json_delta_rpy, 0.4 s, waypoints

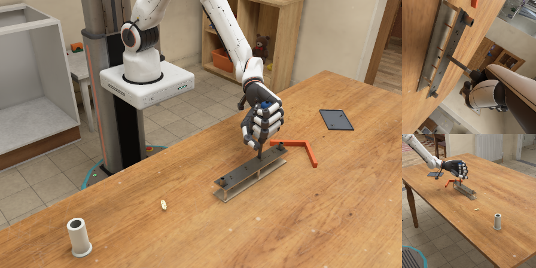R 726 -123 165, 21 -96 -18, 95 24 -17, 0, tips 49 91 146, 29 59 91, 8 55 93, -14 50 86, -30 49 81. Base. Camera 1228 -779 717, -60 58 -55, 69 73 1

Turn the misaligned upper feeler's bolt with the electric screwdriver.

{"arm": {"position": {"x": 4.2, "y": -0.7, "z": 0.0}, "rotation": {"roll": 0.0, "pitch": 0.0, "yaw": 2.7}, "thumb": {"thumb_x": -0.8, "thumb_y": 1.1, "thumb_z": -0.5}, "index": {"index_x": 0.7, "index_y": 8.0, "index_z": -7.0}, "middle": {"middle_x": 0.1, "middle_y": 7.2, "middle_z": -10.8}, "ring": {"ring_x": -1.6, "ring_y": 10.8, "ring_z": -9.1}, "little": {"little_x": -0.7, "little_y": 7.0, "little_z": -7.8}}, "base": {"forward": 0.0, "left": 0.1, "turn_left": 0.0}}
